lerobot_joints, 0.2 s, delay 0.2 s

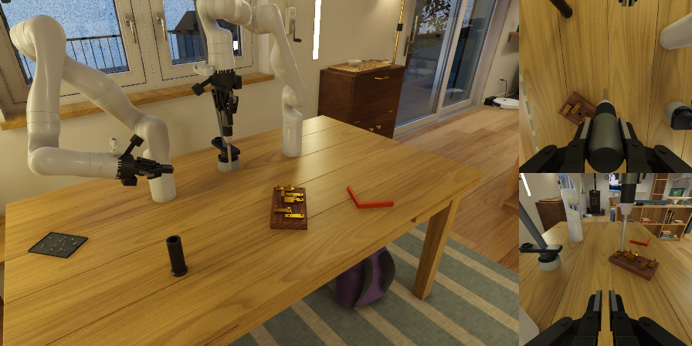R joints -70 39 -20 115 -27 86 155, 284 -370 231, 0 93 -36, 100 0 1, 9. L joints 66 37 11 43 -7 100 34, 331 -166 366, 1 0 -100, -100 3 -1, 31. Camera 1186 -617 687, -73 49 -48, 57 82 -3
{"right_j1.pos": -70.1, "right_j2.pos": 39.1, "right_j3.pos": -19.9, "right_j4.pos": 115.5, "right_j5.pos": -27.2, "right_j6.pos": 85.7, "right_j7.pos": 155.3, "right_grip.pos": 10, "left_j1.pos": 65.7, "left_j2.pos": 37.4, "left_j3.pos": 11.2, "left_j4.pos": 43.0, "left_j5.pos": -6.5, "left_j6.pos": 100.0, "left_j7.pos": 33.7, "left_grip.pos": 36}

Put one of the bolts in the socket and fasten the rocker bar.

{"right_j1.pos": -73.3, "right_j2.pos": 34.3, "right_j3.pos": -14.6, "right_j4.pos": 108.9, "right_j5.pos": -16.9, "right_j6.pos": 85.0, "right_j7.pos": 157.2, "right_grip.pos": 11, "left_j1.pos": 65.9, "left_j2.pos": 38.2, "left_j3.pos": 13.1, "left_j4.pos": 39.4, "left_j5.pos": -8.0, "left_j6.pos": 103.0, "left_j7.pos": 22.9, "left_grip.pos": 0}
